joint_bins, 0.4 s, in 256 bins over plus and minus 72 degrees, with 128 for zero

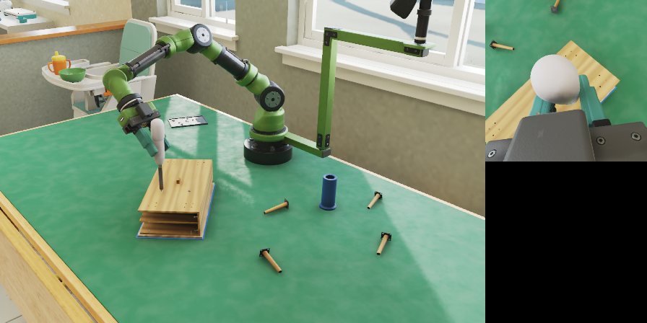R joints 27 46 39 70 -9 94 -129, 494 104 203, -12 71 -70, 99 17 0, 33. Camera 1105 1139 717, -59 -68 -42, -76 66 0

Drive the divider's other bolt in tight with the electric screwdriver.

128 128 128 129 128 127 128 0
